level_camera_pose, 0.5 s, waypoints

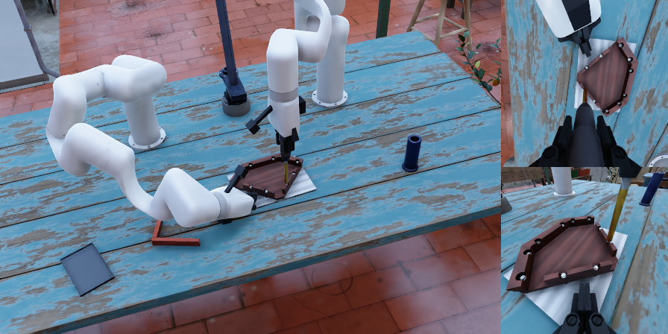R -81 1082 1073, 56 52 65, 76 0 -65, 0. L 27 917 1124, 0 100 -1, -43 1 90, 33. Camera 1113, -5 67 74, 100 7 0
R480771518556552565576500435000 L507729531500600499457501590033

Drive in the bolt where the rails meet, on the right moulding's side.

R479773519555553565576501435000 L507728531501600499457501590000
